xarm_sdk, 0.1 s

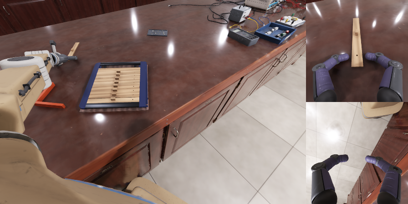R 414 -366 175, 0 0 -100, 17 99 0, 39, tips 0 -28 130, 0 27 131. L 509 825 4, 73 46 -50, 53 -85 0, 37, tips 0 27 130, 0 -27 130. Base. Head 28 50. Camera 106 38 463, 56 30 -77, 47 -88 0
right.set_servo_cartesian([414.1, -366.2, 174.6, 179.9, 0.0, 170.3])
right.set_gripper_position(260)
right.move_thumb(0.0, -28.0, 130.2)
right.move_index(0.0, 27.2, 130.7)
left.set_servo_cartesian([509.3, 825.1, 3.6, 179.9, -60.1, 32.1])
left.set_gripper_position(251)
left.move_thumb(0.0, 27.2, 129.8)
left.move_index(0.0, -26.6, 130.5)
base.move(0.0, 0.0, 0.0)
head.move(28.0, 50.1)

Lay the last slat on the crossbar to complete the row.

right.set_servo_cartesian([414.1, -366.4, 174.5, 179.9, 0.0, 170.3])
right.set_gripper_position(261)
right.move_thumb(0.0, -28.2, 130.2)
right.move_index(0.0, 27.2, 130.6)
left.set_servo_cartesian([509.7, 824.7, 3.7, 179.9, -60.1, 32.1])
left.set_gripper_position(171)
left.move_thumb(0.0, 20.2, 129.7)
left.move_index(0.0, -21.6, 130.5)
